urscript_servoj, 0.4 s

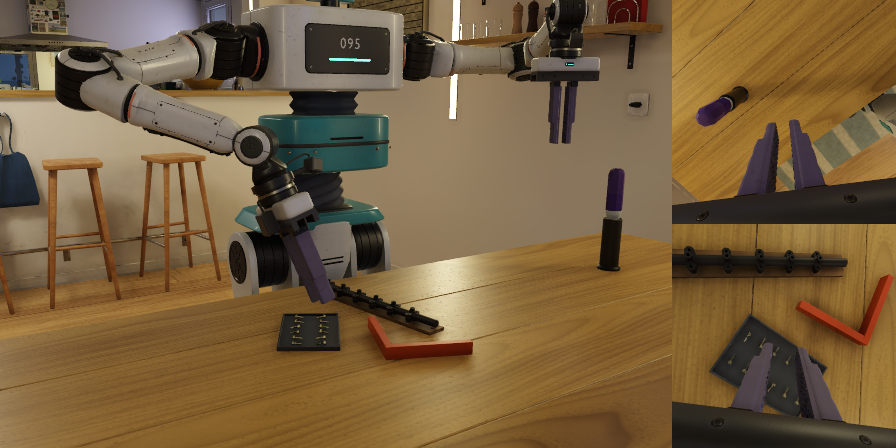R joints 64 67 -93 116 -112 49 -34, 420 -228 62, 24 30 -92, 97 -8 23, 28. L joints 76 82 -59 116 -84 106 4, 359 400 286, 0 0 -100, -50 -87 0, 15. Torso joints 400. Base. Camera 1261 -707 379, -84 51 -20, 52 86 0
servoj([1.1198, 1.1765, -1.6149, 2.0329, -1.9543, 0.8484, -0.5932]) # right
rq_move(199) # right
servoj([1.3214, 1.4331, -1.0259, 2.0308, -1.4687, 1.8485, 0.0785]) # left
rq_move(225) # left
set_torso([0.400])
set_base([0.000, 0.000, 0.0000])

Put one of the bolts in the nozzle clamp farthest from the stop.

servoj([1.0247, 1.2247, -1.5870, 2.0299, -1.9775, 0.6864, -0.3535]) # right
rq_move(240) # right
set_base([0.000, 0.000, -0.0001])
